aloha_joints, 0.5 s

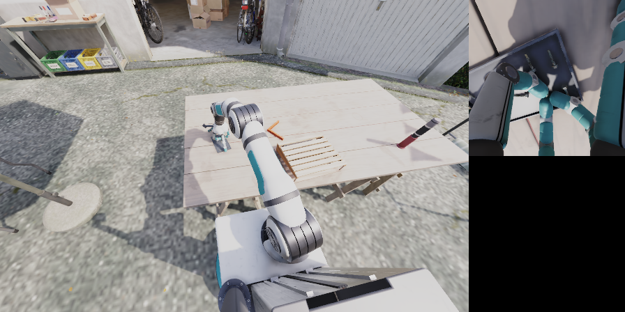R joints -11 65 60 0 55 77, 737 129 761, -1 -1 -100, 41 -91 0, 6, tips 0 -11 130, 107 -35 134, 7 9 131, -7 8 131, -109 -35 133. Torso joints 637. Base. Head -11 55. Camera 14 174 1573, 57 -11 -82, -18 -98 0
[-0.188, 1.137, 1.053, 0.000, 0.953, 1.340, 0.04, 0.000, -0.011, 0.130, 0.107, -0.035, 0.134, 0.007, 0.009, 0.131, -0.007, 0.008, 0.131, -0.109, -0.035, 0.133, 0.637, 0.000, 0.000, 0.000, -0.185, 0.954]

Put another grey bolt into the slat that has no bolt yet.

[-0.188, 1.096, 1.068, -0.003, 0.979, 1.342, 0.03, 0.000, -0.011, 0.130, 0.105, -0.034, 0.136, 0.007, 0.008, 0.131, -0.006, 0.008, 0.130, -0.100, -0.032, 0.139, 0.637, 0.000, 0.000, 0.000, -0.186, 0.954]
